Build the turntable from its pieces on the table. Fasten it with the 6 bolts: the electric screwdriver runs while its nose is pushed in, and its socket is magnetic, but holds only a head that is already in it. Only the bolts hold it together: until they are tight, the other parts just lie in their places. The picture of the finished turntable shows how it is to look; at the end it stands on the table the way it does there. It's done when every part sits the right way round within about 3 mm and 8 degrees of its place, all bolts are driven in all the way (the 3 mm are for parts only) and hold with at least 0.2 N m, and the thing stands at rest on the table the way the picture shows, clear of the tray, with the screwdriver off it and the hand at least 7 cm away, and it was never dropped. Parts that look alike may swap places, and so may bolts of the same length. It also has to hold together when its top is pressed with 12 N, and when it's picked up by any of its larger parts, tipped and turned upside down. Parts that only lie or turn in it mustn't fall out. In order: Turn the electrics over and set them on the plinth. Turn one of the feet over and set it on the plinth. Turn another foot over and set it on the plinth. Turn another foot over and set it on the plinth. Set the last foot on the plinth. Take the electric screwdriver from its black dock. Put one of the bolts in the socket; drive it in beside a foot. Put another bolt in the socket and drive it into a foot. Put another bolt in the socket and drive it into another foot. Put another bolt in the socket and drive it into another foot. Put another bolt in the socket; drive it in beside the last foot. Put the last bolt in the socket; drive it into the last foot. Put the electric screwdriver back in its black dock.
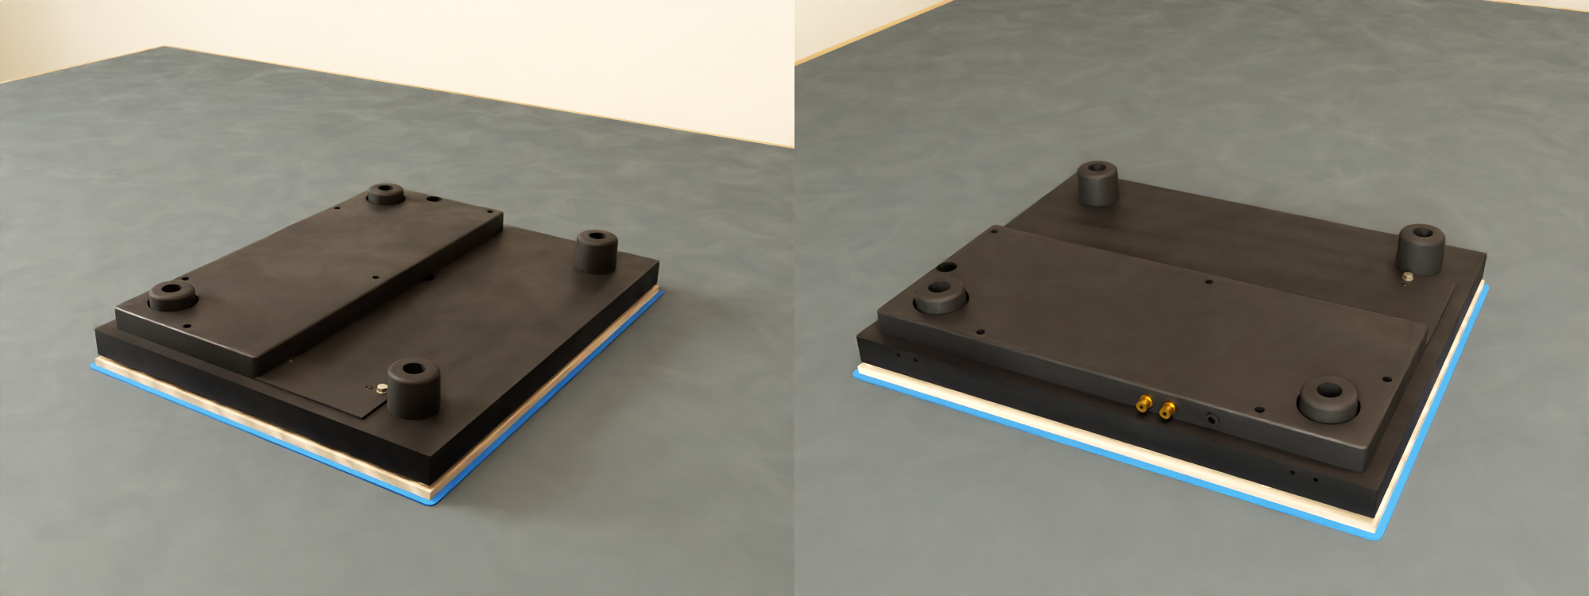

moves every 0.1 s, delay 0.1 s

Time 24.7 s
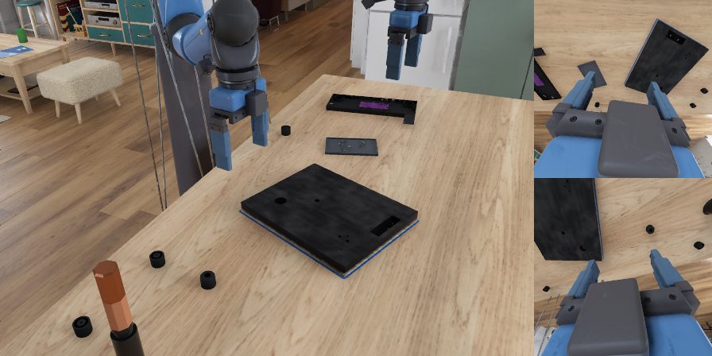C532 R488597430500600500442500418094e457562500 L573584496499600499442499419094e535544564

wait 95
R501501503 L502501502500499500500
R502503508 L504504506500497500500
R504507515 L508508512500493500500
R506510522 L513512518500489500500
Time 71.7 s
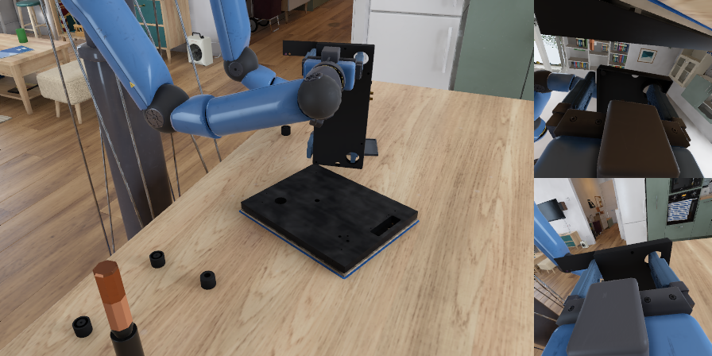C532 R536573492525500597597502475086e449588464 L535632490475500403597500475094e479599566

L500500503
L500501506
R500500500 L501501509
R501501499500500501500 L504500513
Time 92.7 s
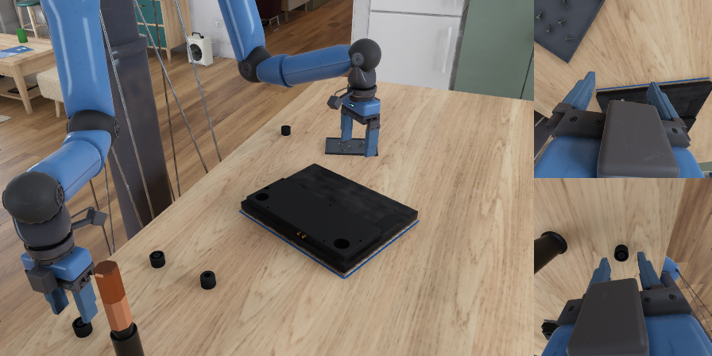C532 R416646385500600500406500534050e409598464 L555637509500600499541499409094e490596555

R501512500
R501513500
R501511501
R501508501
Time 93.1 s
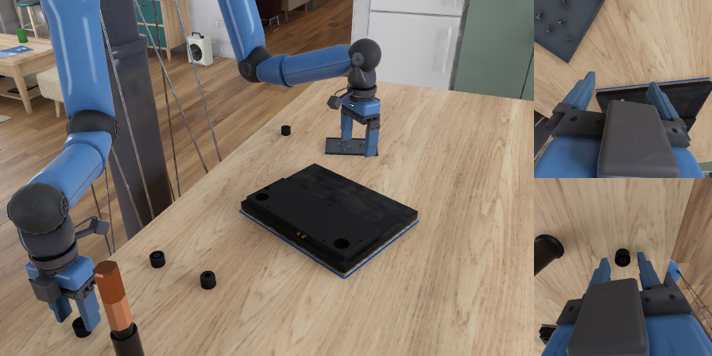C532 R417651384500600500406500534050e409598464 L555637509500600499541499409094e490596555

R500504500500500500460
R500502500500500500460
R500502500500500500460
hold
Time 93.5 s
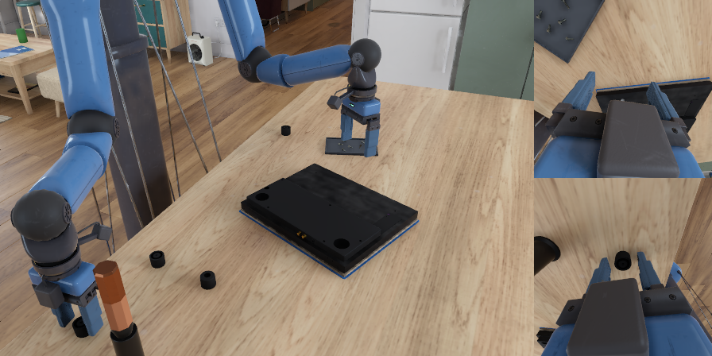C532 R417653384500600500406500534050e409598464 L555637509500600499541499409094e490596555

hold
hold
hold
hold
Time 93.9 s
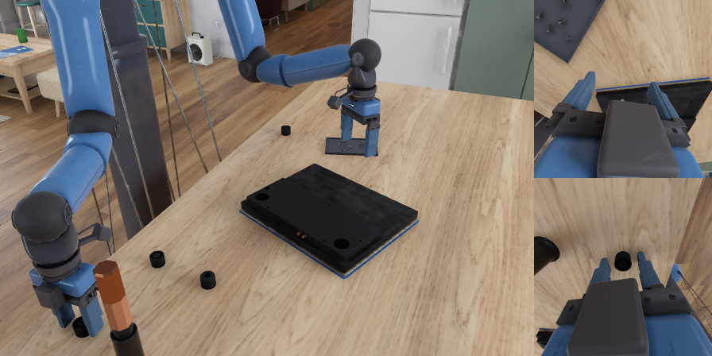C532 R417654384500600500406500534046e409598464 L555637509500600499541499409094e490596555

R500500500500500500461
hold
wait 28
R500499500 L498500498499500501460
R500496499 L495500494498501503460
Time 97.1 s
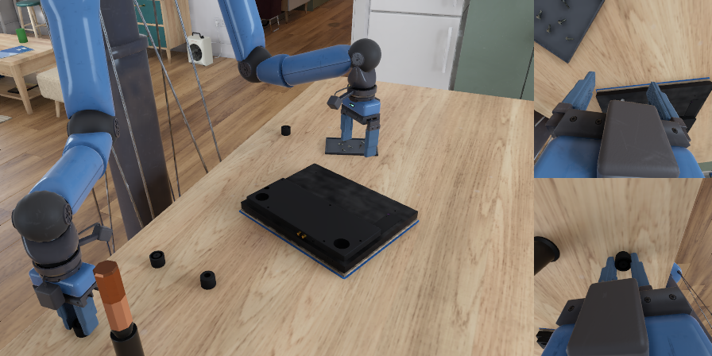C532 R417654384500600500406500534028e409598464 L555637509500600499541499409094e490596555

R501492500 L491500488496501505460
R504489502500500499500 L487501482494502508500
R510488505501501496500 L481501475491503511464
R518486507502502493500 L474499468489504515500
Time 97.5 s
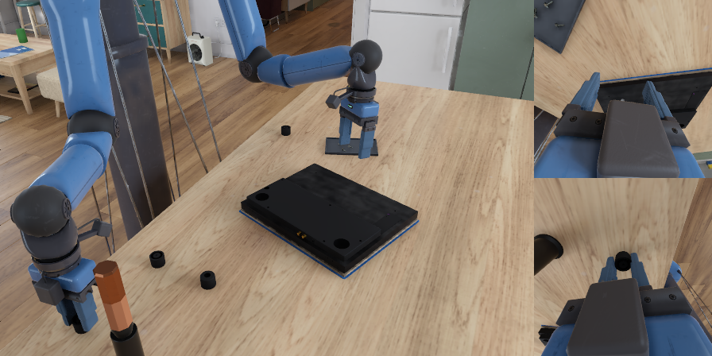C532 R418651385501600500406501534028e409598464 L551637504492599493540497408071e491596554

R527486510503502491500 L470496463487504518500
R536487515503502487500 L468493459486503519500
R542487519504504484500 L468490458486503520500
R544487523506505483500 L469486458485503521500
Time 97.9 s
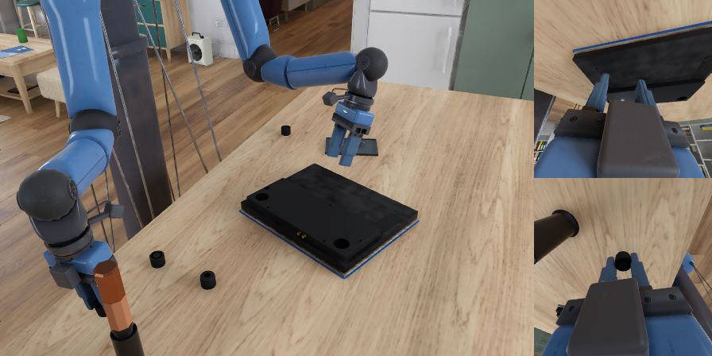C532 R429645389515599503408513537028e410598466 L538636489467591477536490407050e494594550

R545487525507505481500 L469483459485502522500
R546488527508505480500 L469481461486501523500
R546488528510506480500 L469479462487500524500
R544487529512506480500 L469476463489500526500
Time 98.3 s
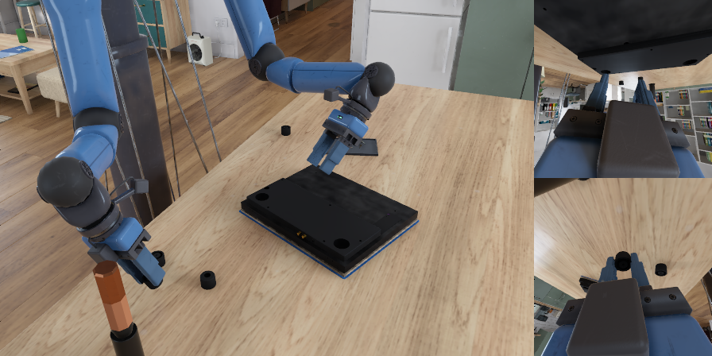C532 R449639399541591510418533546028e410599471 L524629471439569462538483409050e498592545

R541485529514506480500 L470474465490499528500
R540482529516507480500 L472474469491498529500
R538481529518507481500 L476475474493498529500
R536479531521506482500 L481478478495498525500
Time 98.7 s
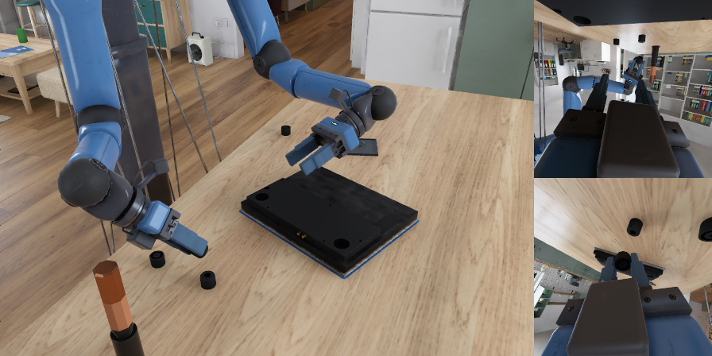C532 R468633412567571521434544561028e409599477 L511618456418533453545488412050e501588538

R535477533524505482500 L486482483497499520500
R533475535526503483500 L491487489498499514500
R531475536528501485500 L494493494499499509500
R528475535529500487500 L496497498
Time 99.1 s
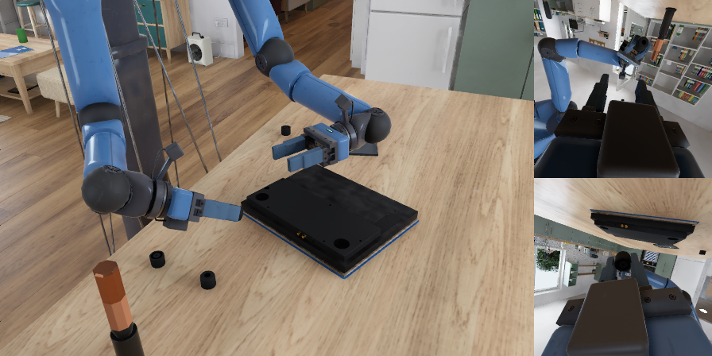C532 R484623426584542535450534579028e408599481 L505610448413504451549498413050e503586533

R523476531527499488500 L498499500499500501500
R517479526523498491500
R511484520519497493500
R506489514513498495500
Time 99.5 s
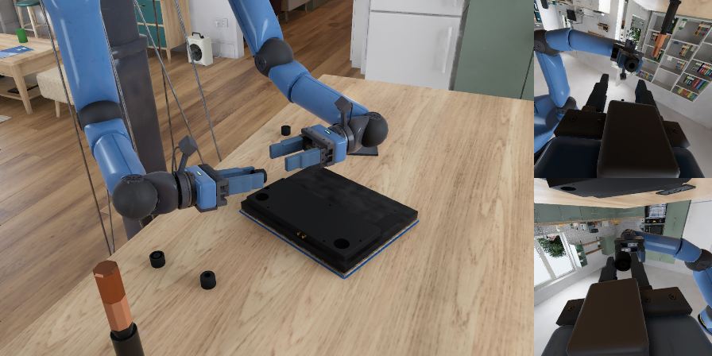C532 R494613440588510547452510587028e407599483 L504609448413500451549499413050e502586533

R503493508508499498500
hold
hold
hold
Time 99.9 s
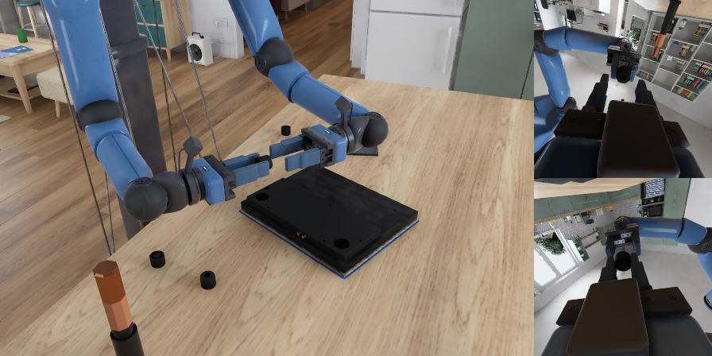C532 R496609444587500550450500587028e406599484 L504609448413500451549499413050e502586533

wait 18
L499499499
L497499498
L494500496
L492500494
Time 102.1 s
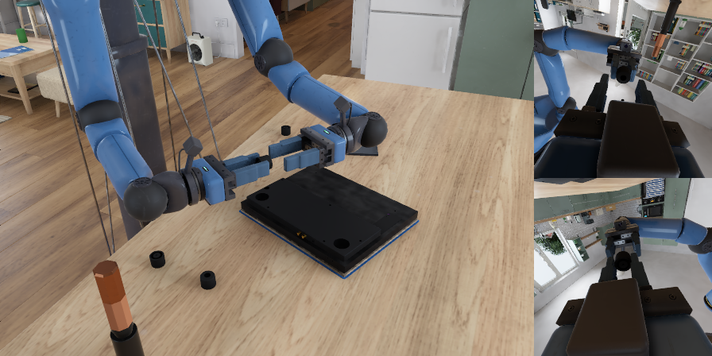C532 R496609444587500550450500587028e406599484 L503609447413500451549499413050e502586533

L491500493
L490500494
L492500496
L496500498500500500460
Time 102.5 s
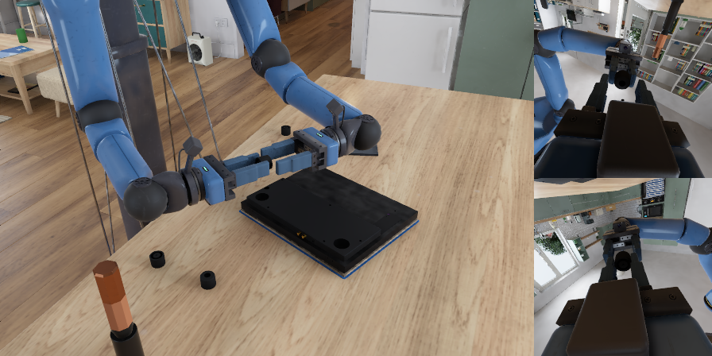C532 R496609444587500550450500587028e406599484 L499609445413500451549499413050e500586532

L498500499500500500460
L498499500500500500460
L498499500500500500460
hold
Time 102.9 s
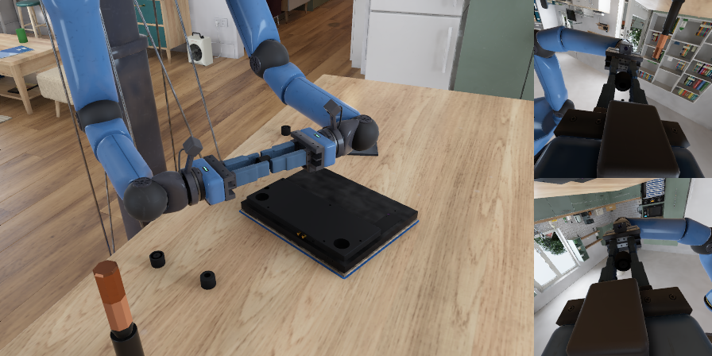C532 R496609444587500550450500587028e406599484 L498609444413500451549499413028e500586532

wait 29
R500500501500499500518
hold
hold
hold
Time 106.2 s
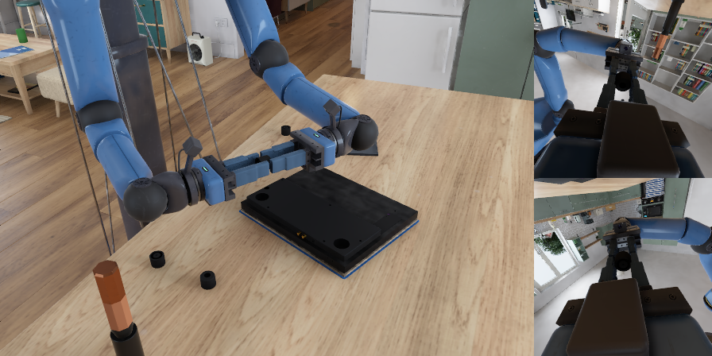C532 R496609444587500550450500587028e406599483 L498609444413500450550499413028e499587533

hold
hold
hold
hold
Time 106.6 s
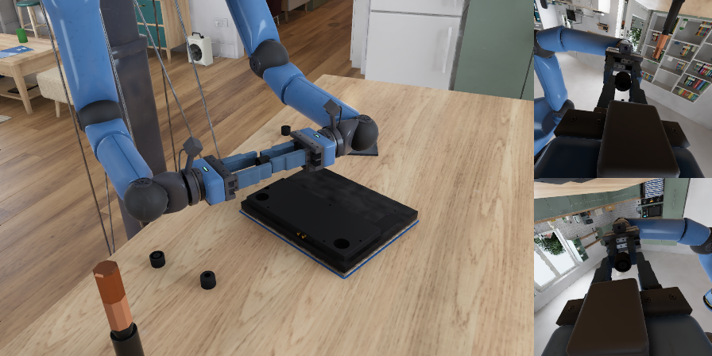C532 R496609444587500550450500587046e406599483 L498609444413500451549499413028e499586532

R499499499
R498499498
R496500497
R492502495499500500500 L501500501
R490505492496499502500 L503501501501500499500
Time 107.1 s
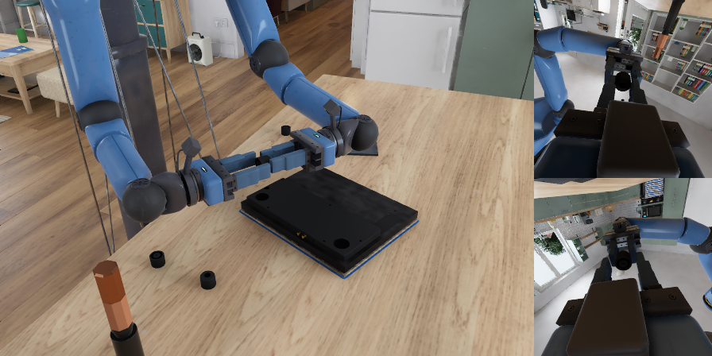C532 R495609443586500550450500586046e406599483 L498609444413500451549499413028e499586532

R492509490492497505500 L507502501501500498500
R494514490488495508500 L513505501502499494500
R497519490483493510500 L520510499505499488500
R501523491479491513500 L527515498508499483500
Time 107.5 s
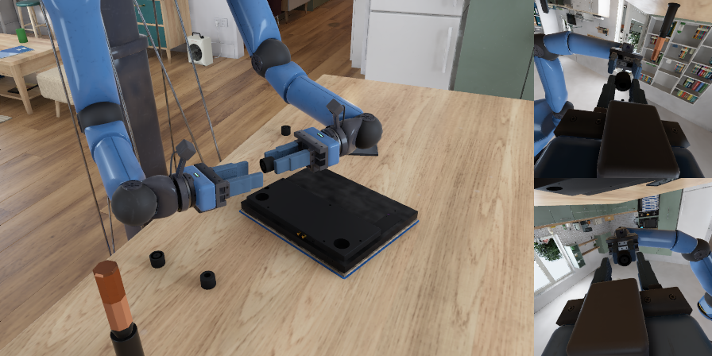C532 R492613439584512553446506584046e408599480 L501611445413505450550499413028e501586532

R504526491475489515500 L535520498510500478500
R504526490473487516500 L541522498512500473500
R502524489473486517500 L546522500515501470500
R500522488474485518500 L549522503516501469500
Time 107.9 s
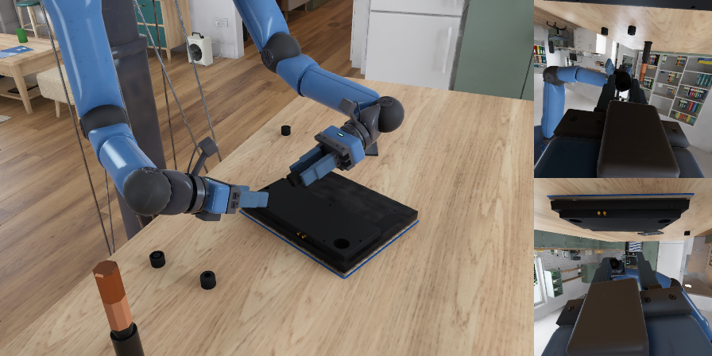C532 R493624435568548555430520569046e413599472 L515619443421539453549495413028e507581528

R498519487474485518500 L551522506517501469500
R497515487474485518500 L551521511518501470500
R497512486474484518500 L551518516518501471500
R498510486475485518500 L549516518517501472500
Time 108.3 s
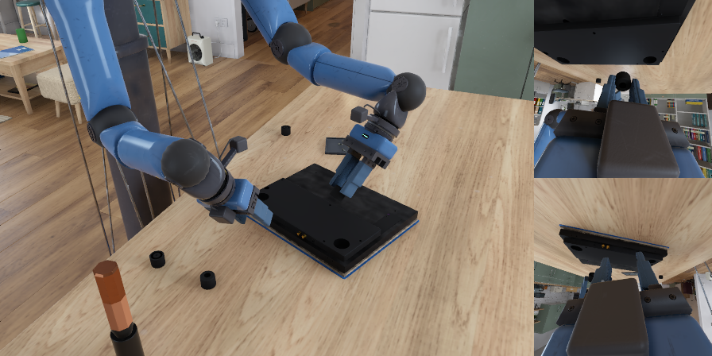C532 R492633429538583541411520542046e420597466 L537629446448580470545495411028e513573522

R498507487476487517500 L547513518516501473500
R498505488479489514500 L542510517514501476500
R500503490483491511500 L536507515511501481500
R500501493488493508500 L527505513508501486500
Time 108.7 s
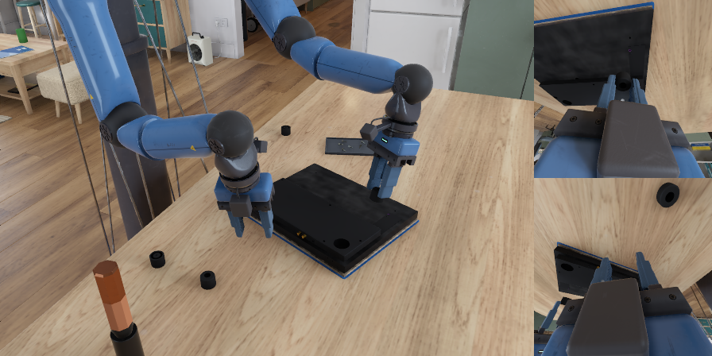C532 R491636423509599513402507517046e426596465 L558635453483598491542499409028e514569518

R500500496492496505500 L519503509505500490500
R500500498496498502500 L511502505503500494500
hold
L500500501500500499500
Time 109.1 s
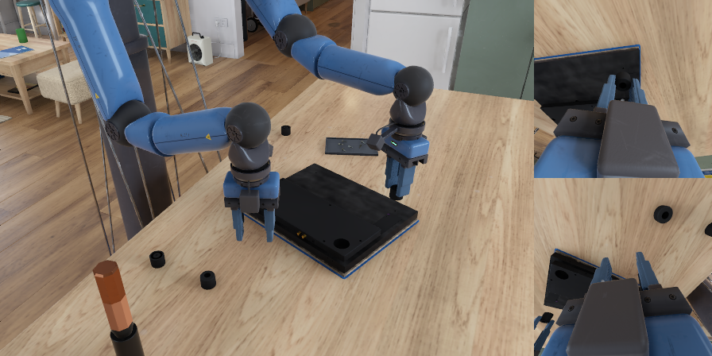C532 R491637421500600501400500509046e428596466 L568636457499600500542500409028e515568517

R500500501500500500500
L499500500
hold
R500499500
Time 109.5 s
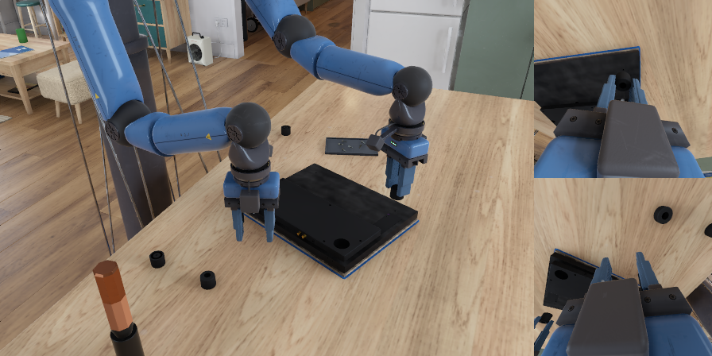C532 R491637421500600501400500509046e428596466 L568637458500600500542500409028e515569517

hold
hold
R500500500
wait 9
L500502500
L500505500
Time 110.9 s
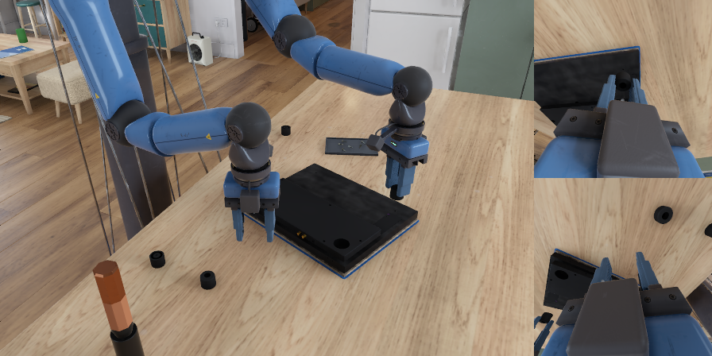C532 R491637421500600501400500509046e428596466 L567637457500600500542500409028e515569517

L500506500
L500506501
L500506501
L500506500
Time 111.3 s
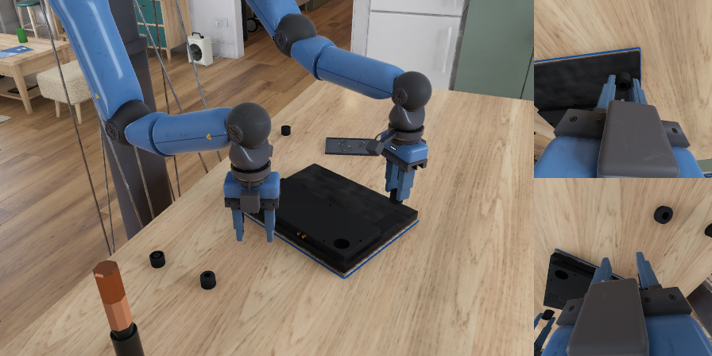C532 R491637421500600501400500509046e428596466 L568639458500600500542500409028e515568517

L500506500
L500506500
L500507501
L500506501
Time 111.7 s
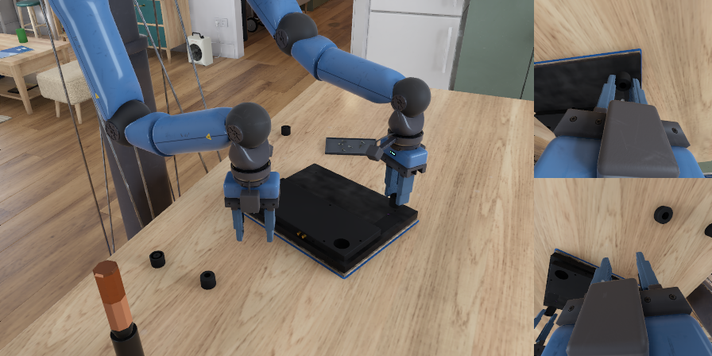C532 R491637421500600501400500509046e428596466 L568642458500600500542500409028e515567516

L500506500
L500506500
L500507500
L501506500
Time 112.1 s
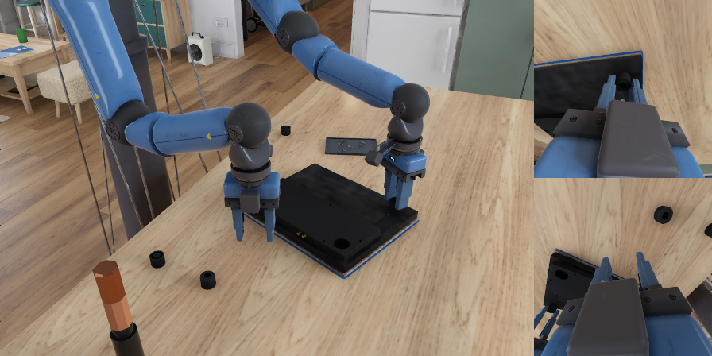C532 R491637421500600501400500509046e428596466 L568645458500600500542500409028e516566516

L500506500
L500507501
L500500500
hold
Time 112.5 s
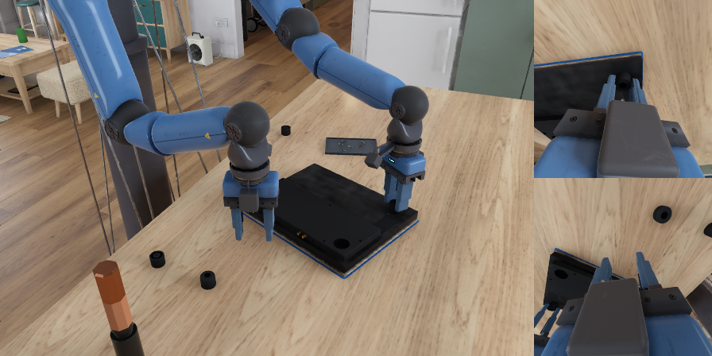C532 R491637422500600501400500509046e428596466 L568646458500600499542499409028e517565515

hold
hold
hold
hold
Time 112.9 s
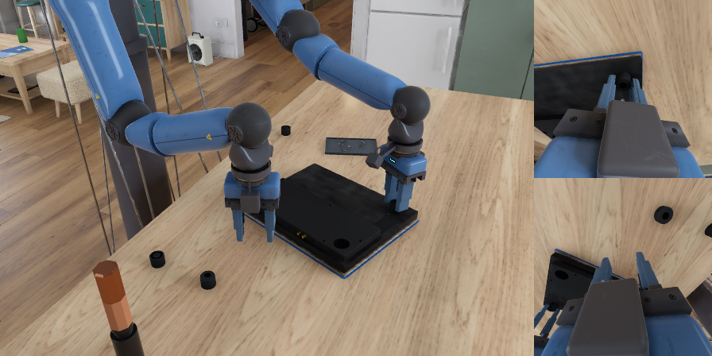C532 R492637421500600501400500509046e428596466 L568646458500600500542500409028e517565515

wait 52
L500500500500500500514
hold
hold
hold
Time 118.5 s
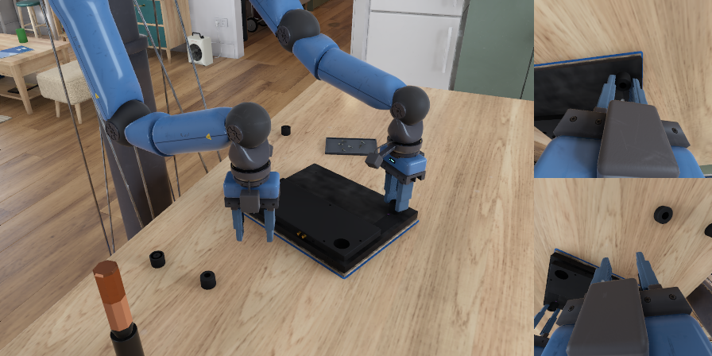C532 R491637421500600501400500509046e428596466 L568646458500600500542500409028e517565515

hold
hold
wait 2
L500499501
L500497501
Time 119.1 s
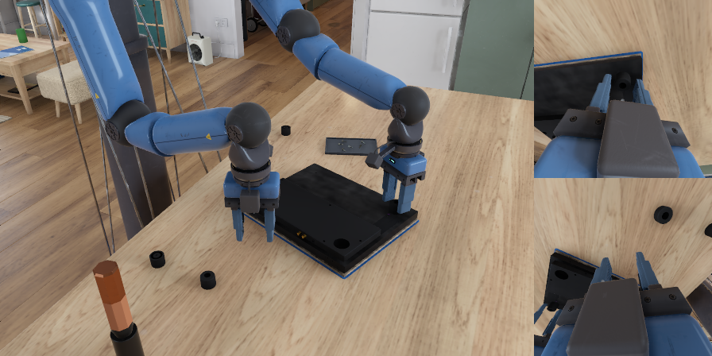C532 R491637421500600501400500509046e428596466 L568646458500600500542500409042e517565515

L500494501
L499490503
L497486508500500500508
L493484515500499500500
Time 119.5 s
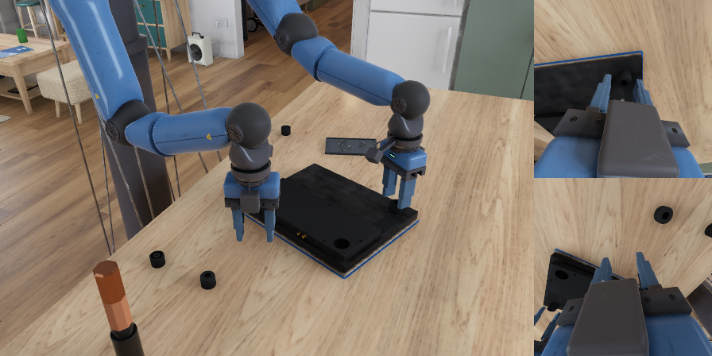C532 R492637421500600501400500509046e428596466 L568643459500600500542500409042e516568517

L488484522
L483487529500499500500
L478491535501498500500
L474496541501498501500
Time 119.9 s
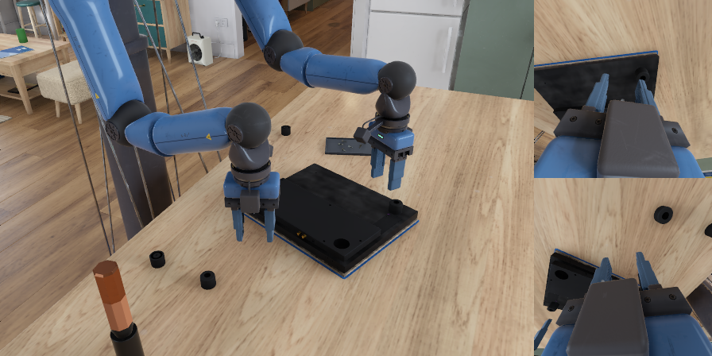C532 R492637421500600501400500509046e428596466 L562637469500600499543499410050e508579527

L472500544500498501500
L471503544500498500500
L471506544501498500500
L471508543501498501500
